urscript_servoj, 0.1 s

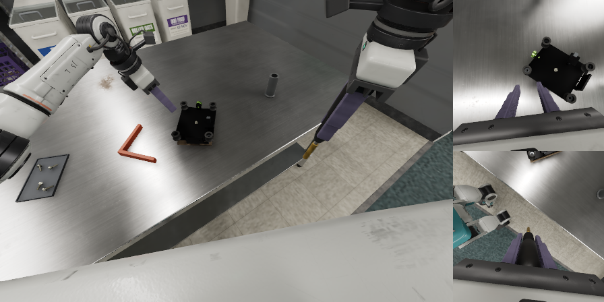R joints 99 63 -73 125 -72 108 13, 340 -260 219, 0 0 -100, 79 -62 0, 34. L joints 73 20 -59 57 -107 84 -29, 642 114 79, 16 -31 -94, -87 -50 2, 45. Torso joints 284. Camera 140 -12 481, 55 -9 -83, -17 -99 0
servoj([1.7252, 1.1066, -1.2676, 2.1814, -1.2503, 1.8825, 0.2337]) # right
rq_move(186) # right
servoj([1.2758, 0.3419, -1.0300, 1.0011, -1.8602, 1.4661, -0.5049]) # left
rq_move(165) # left
set_torso([0.284])

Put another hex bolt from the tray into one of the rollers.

servoj([1.7276, 1.1043, -1.2665, 2.1809, -1.2486, 1.8854, 0.2361]) # right
rq_move(206) # right
servoj([1.2465, 0.4649, -1.0232, 1.1365, -1.8429, 1.5259, -0.4075]) # left
rq_move(182) # left
